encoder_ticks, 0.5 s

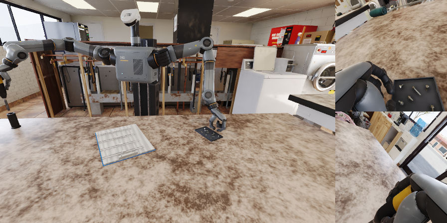R joints 42 105 -50 80 -96 49 -142, 558 -600 1012, 6 -4 -100, 77 -64 7, 27, tips 17 27 123, 26 70 124, 6 71 124, -14 42 56. L joints 76 128 -148 112 -14 -23 165, 270 610 783, 22 -13 -97, -31 -95 6, 2, tips 17 -33 108, 25 -59 109, 6 -44 75, -13 -41 66. Torso joints 625. Base. Camera 1150 526 1245, -90 -23 -38, -26 97 2
2523,3247,1475,2953,952,2610,435,27,17,27,123,26,70,124,6,71,124,-14,42,56,2908,3502,366,3327,1887,1789,3924,2,17,-33,108,25,-59,109,6,-44,75,-13,-41,66,625,0,0,2048

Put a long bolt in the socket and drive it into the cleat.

2536,3257,1489,2951,962,2637,419,12,21,61,109,25,52,119,6,53,118,-13,42,56,2910,3502,364,3325,1884,1790,3926,2,17,-33,108,25,-59,109,6,-44,75,-13,-41,66,625,0,0,2048
